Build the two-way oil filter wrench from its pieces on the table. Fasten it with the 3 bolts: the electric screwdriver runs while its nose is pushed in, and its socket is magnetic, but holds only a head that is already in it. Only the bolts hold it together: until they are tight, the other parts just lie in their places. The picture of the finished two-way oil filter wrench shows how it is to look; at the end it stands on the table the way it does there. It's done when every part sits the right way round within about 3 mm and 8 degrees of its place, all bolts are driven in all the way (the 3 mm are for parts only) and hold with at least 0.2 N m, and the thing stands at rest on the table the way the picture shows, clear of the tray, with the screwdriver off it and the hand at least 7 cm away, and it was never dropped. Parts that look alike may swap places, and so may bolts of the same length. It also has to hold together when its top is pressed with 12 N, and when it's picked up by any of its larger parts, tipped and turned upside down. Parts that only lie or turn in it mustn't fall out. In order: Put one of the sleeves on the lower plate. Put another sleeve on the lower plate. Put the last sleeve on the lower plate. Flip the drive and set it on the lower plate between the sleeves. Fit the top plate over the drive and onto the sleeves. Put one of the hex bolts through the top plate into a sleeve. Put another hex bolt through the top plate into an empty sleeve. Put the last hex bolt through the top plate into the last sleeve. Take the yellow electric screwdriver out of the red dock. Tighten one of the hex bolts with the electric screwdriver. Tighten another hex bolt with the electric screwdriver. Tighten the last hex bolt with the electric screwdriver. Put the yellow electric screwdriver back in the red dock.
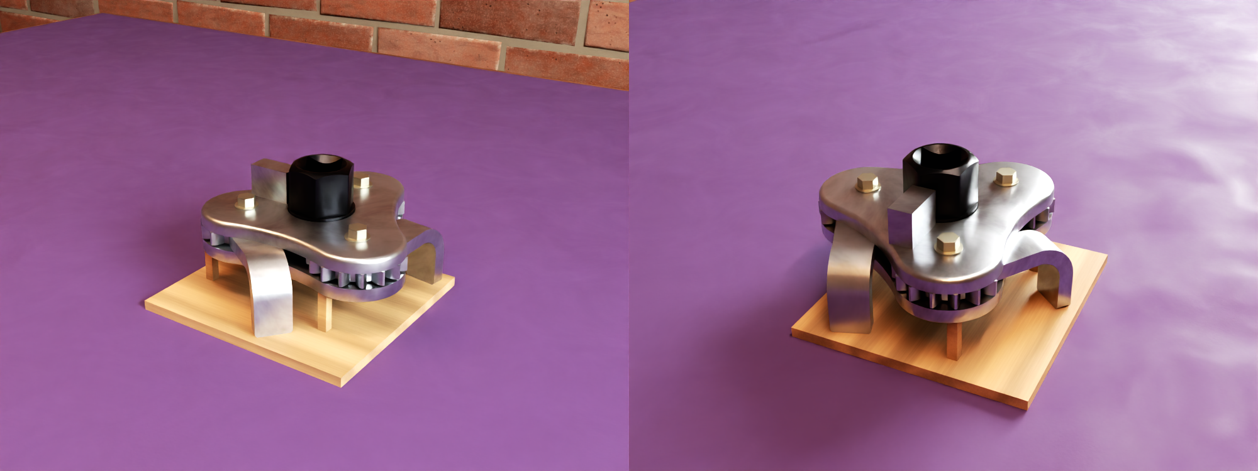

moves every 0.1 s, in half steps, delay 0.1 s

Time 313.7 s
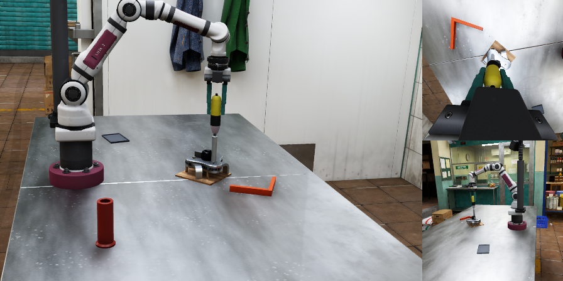C516 R514605679500600500400500502033

hold
hold
R500508500
R498508501
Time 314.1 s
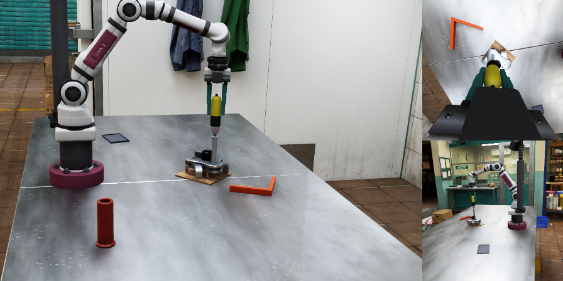C516 R514605679500600500400500501033

hold
hold
hold
R500508500
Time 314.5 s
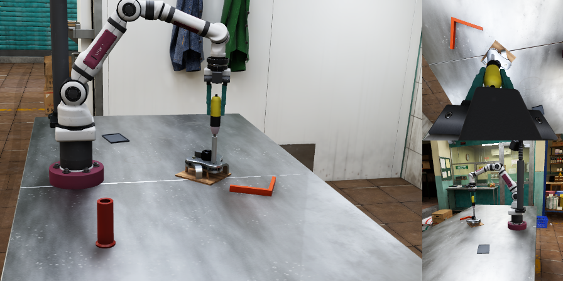C516 R514605679501600500400501501033

hold
hold
hold
R500508500
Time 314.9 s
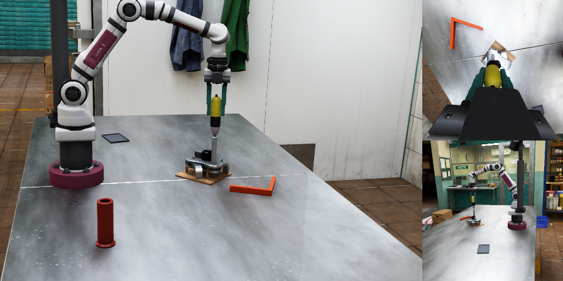C516 R514605679500600500400500501033

hold
R499508502
hold
hold
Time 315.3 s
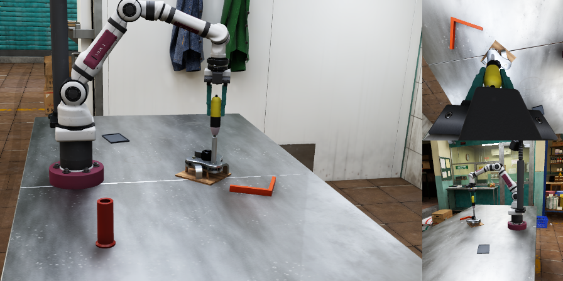C516 R514606679500600500400500501033

R500508500
hold
hold
hold
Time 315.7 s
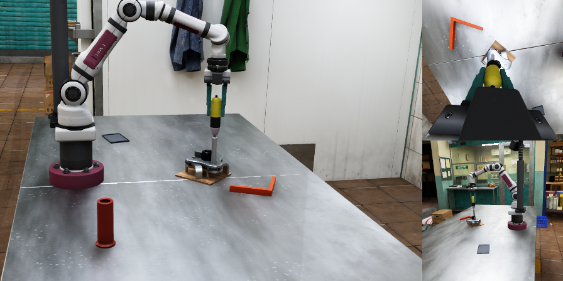C516 R514606679500600500400500501033

hold
hold
hold
hold
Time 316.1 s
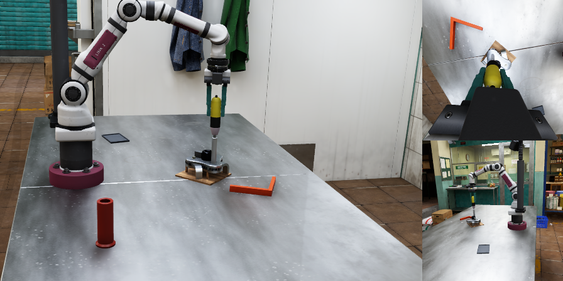C516 R514606679500600500400500501033

R498508501
hold
hold
R500508500
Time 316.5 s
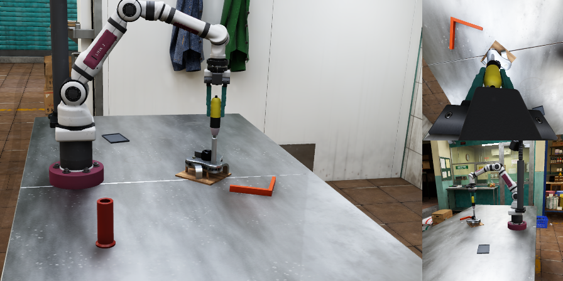C516 R514606679501600500400501501033

hold
hold
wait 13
R500504500
R498490501
